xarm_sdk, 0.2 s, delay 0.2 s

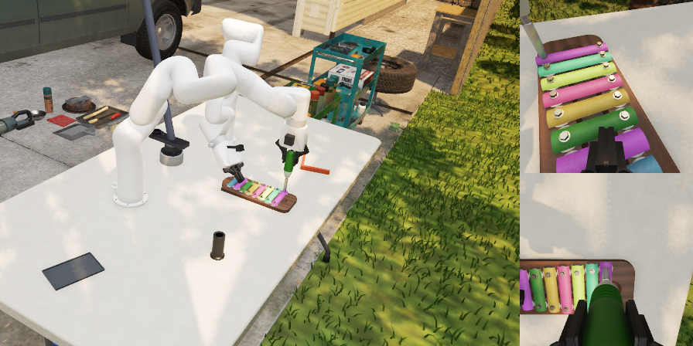R 515 55 176, 0 6 -100, 100 4 0, 36. L 333 -1 49, 78 -25 -57, -30 -95 0, 0. Camera 1058 -1475 1010, -35 80 -49, 88 46 12
right.set_servo_cartesian([514.8, 54.8, 175.7, 179.8, -3.2, 92.2])
right.set_gripper_position(342)
left.set_servo_cartesian([332.6, -1.0, 48.7, 179.6, -55.5, -17.4])
left.set_gripper_position(0)

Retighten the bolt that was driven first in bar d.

right.set_servo_cartesian([511.2, 44.6, 192.0, 179.8, -2.4, 92.2])
right.set_gripper_position(245)
left.set_servo_cartesian([331.8, 1.2, 43.9, 180.0, -54.8, -17.7])
left.set_gripper_position(8)
